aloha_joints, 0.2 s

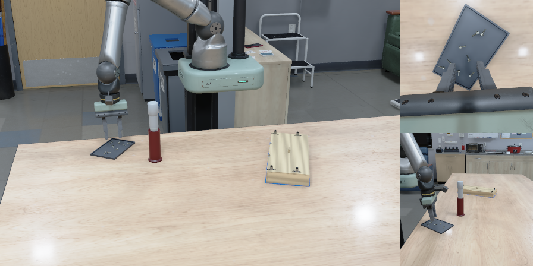R joints 75 51 23 108 -30 23 -35, 336 -408 48, 12 1 -99, 4 -100 -1, 36. Torso joints 569. Base. Camera 2040 -420 771, -90 17 -39, 19 98 0
[1.313, 0.897, 0.405, 1.879, -0.526, 0.406, -0.615, 0.33, 0.569, 0.000, 0.000, 0.000]

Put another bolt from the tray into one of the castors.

[1.204, 0.878, 0.315, 1.860, -0.483, 0.448, -0.463, 0.33, 0.569, 0.000, 0.000, 0.000]
